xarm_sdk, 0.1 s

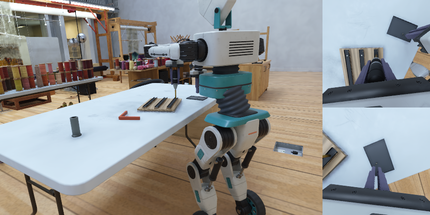R 478 -146 64, 0 0 -100, -4 -100 0, 9. L 510 44 150, 0 0 -100, -57 -82 0, 37. Base. Camera -877 878 409, 86 -44 -26, -47 -88 -5
right.set_servo_cartesian([478.5, -145.8, 63.9, 180.0, -0.2, -2.5])
right.set_gripper_position(63)
left.set_servo_cartesian([510.0, 43.9, 149.8, -179.8, 0.1, -34.8])
left.set_gripper_position(246)
base.move(0.0, 0.0, 0.0)

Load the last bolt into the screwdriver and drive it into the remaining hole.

right.set_servo_cartesian([478.5, -146.0, 63.1, 179.9, -0.1, -2.5])
right.set_gripper_position(65)
left.set_servo_cartesian([510.0, 44.9, 154.8, -179.9, 0.2, -34.9])
left.set_gripper_position(68)
base.move(-0.3, 0.0, 0.0)
